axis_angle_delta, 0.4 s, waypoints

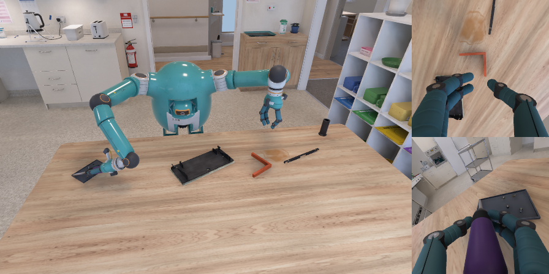R 504 -451 819, -31 -85 -43, -81 47 -35, 24, tips 0 -20 144, 12 21 146, -12 21 146. L 522 379 1022, 0 0 -100, 91 41 0, 24, tips 0 21 145, 12 -20 147, -12 -20 147. Base. Camera 1442 -45 1586, -83 12 -55, 14 99 0

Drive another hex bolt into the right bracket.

right position: -0.2 -0.1 0.0; rotation: -0.31 -0.87 -0.38 7.5; gripper: 1.0; thumb: 0.0 2.7 -1.2; index: 0.0 -2.3 -1.0; middle: 0.0 -2.5 -1.1
left position: 0.0 0.0 0.0; gripper: 2.4; thumb: 0.0 0.1 0.0; index: 0.0 0.0 0.0; middle: 0.0 -0.1 0.0
base: 0.0 0.0 0.0
